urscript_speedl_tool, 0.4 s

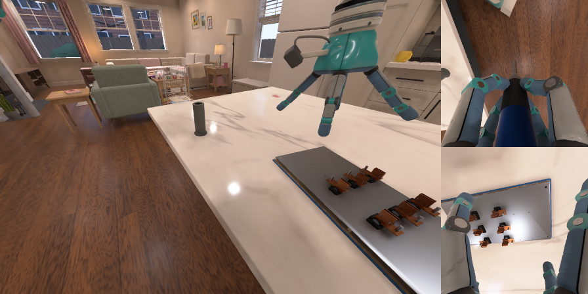R 210 107 265, 12 99 -9, 63 0 78, 126, tips 0 -73 123, 95 0 110, 0 73 123, -94 0 110. L -331 -35 249, 1 100 0, -35 0 -94, 23, tips 0 19 122, 18 0 122, 0 -18 122, -19 0 122. Base. Camera 265, 0 56 83, 100 0 0

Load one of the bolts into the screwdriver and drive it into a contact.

speedl(in_tool([-0.057, 0.016, 0.008, 0.01, 0.00, 0.07]), a=5) # right
rq_move(0) # right
set_thumb([0.000, 0.000, 0.000]) # right
set_index([0.000, 0.000, 0.000]) # right
set_middle([0.000, 0.000, 0.000]) # right
set_ring([0.000, 0.000, 0.000]) # right
speedl(in_tool([0.042, -0.041, 0.002, -0.01, 0.01, 0.10]), a=5) # left
rq_move(237) # left
set_thumb([0.000, 0.000, 0.000]) # left
set_index([0.000, 0.000, 0.000]) # left
set_middle([0.000, 0.000, -0.003]) # left
set_ring([0.000, 0.000, 0.000]) # left
set_base([0.003, 0.027, -0.609])
